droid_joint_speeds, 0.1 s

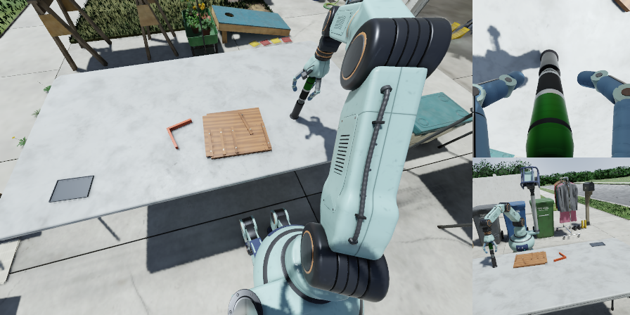R joints 26 37 63 6 70 -26, 548 -256 165, 2 1 -100, 100 -2 2, 73, tips 0 -45 146, 38 22 146, -38 22 147. Torso joints 180. Base. Head -14 62. Camera 41 194 650, 46 -11 -88, -24 -97 0

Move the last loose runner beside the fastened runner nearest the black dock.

[0.02, -0.10, -0.39, -0.01, 0.49, 0.03, 0.42, 0.000, -0.012, 0.000, 0.011, 0.007, 0.000, -0.011, 0.005, 0.000, 0.000, 0.000, 0.000, 0.00, 0.00, 0.00]
